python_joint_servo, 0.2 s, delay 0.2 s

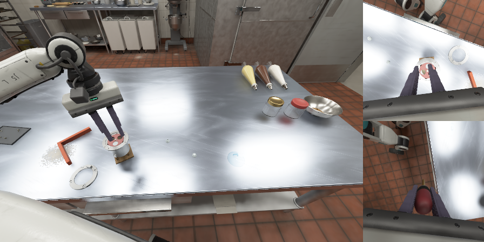R joints 122 71 -96 107 -72 110 -53, 383 -368 263, 0 1 -100, 100 2 0, 36. L joints 63 74 -51 120 -84 104 -86, 360 327 138, -3 -9 -100, -76 65 -3, 27. Torso joints 286. Base. Head 18 45. Camera 147 25 498, 67 22 -71, 31 -95 0
right.servo_j([2.133, 1.237, -1.676, 1.860, -1.259, 1.922, -0.917])
right.gripper.move(0.036)
left.servo_j([1.103, 1.287, -0.883, 2.089, -1.471, 1.807, -1.505])
left.gripper.move(0.027)
torso.move(0.286)
base.move(0.000, 0.000, 0.000)
head.move(0.315, 0.786)

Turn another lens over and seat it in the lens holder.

right.servo_j([2.134, 1.235, -1.675, 1.858, -1.258, 1.924, -0.917])
right.gripper.move(0.026)
left.servo_j([1.117, 1.083, -0.847, 1.667, -1.205, 1.830, -1.531])
